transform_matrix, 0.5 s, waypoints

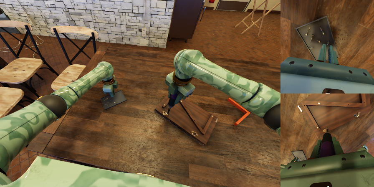R 465 -91 946, 0 0 -100, -71 -71 0, 33. L 550 263 791, 0 0 -100, 99 11 0, 9. Base. Camera 130 12 1395, 60 10 -79, 16 -99 0
right matrix: 0.707 -0.707 -0.001 0.465 -0.707 -0.707 -0.001 -0.091 0.000 0.002 -1.000 0.946; gripper: 0.033
left matrix: -0.108 0.994 -0.003 0.550 0.994 0.108 -0.002 0.263 -0.001 -0.003 -1.000 0.791; gripper: 0.009
base: 0.000 0.000 0.000

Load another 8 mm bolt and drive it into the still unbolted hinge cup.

right matrix: 0.708 -0.707 -0.001 0.465 -0.707 -0.708 -0.001 -0.091 0.000 0.002 -1.000 0.942; gripper: 0.022
left gripper: 0.010
